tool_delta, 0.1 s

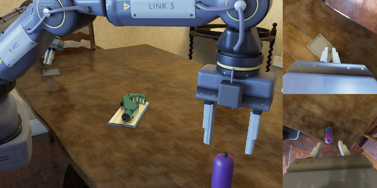R 148 271 471, 0 100 -1, 89 0 -46, 58. L -472 460 1580, -24 86 -44, -87 1 50, 13. Base. Camera 511, 0 37 93, 100 -1 0

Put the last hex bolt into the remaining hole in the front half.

R500500500 L497499504500500500500
